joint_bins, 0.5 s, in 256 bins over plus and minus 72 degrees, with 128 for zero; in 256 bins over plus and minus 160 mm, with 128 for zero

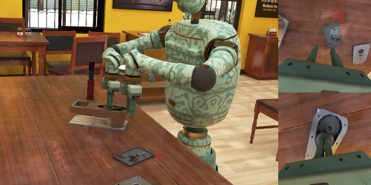R joints 73 31 -77 110 107 -118 115, 435 -109 865, 2 0 -100, 0 100 0, 5. L joints 89 46 -84 111 120 -113 95, 460 195 934, 0 0 -100, 13 99 0, 40. Torso joints 294. Base. Camera 1017 1432 1423, -41 -87 -29, -91 41 8

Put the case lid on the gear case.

132 128 129 130 135 124 132 17 123 140 137 117 129 124 80 149 128 128 128 128
